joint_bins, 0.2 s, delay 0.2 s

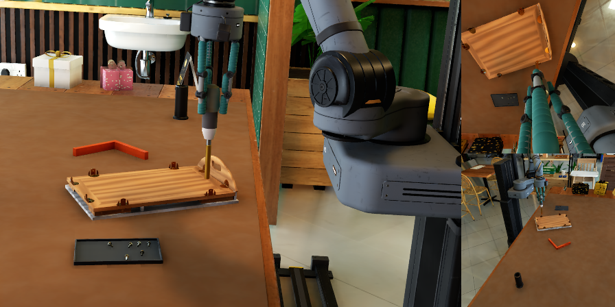R joints -55 112 28 85 -20 78 -42, 372 -203 212, 3 0 -100, -61 -79 -2, 37. Torso joints 712. Base. Camera 337 1227 528, -1 -96 -28, -100 -1 6

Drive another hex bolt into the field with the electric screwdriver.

126 128 127 130 128 127 130 39 128 128 128 128
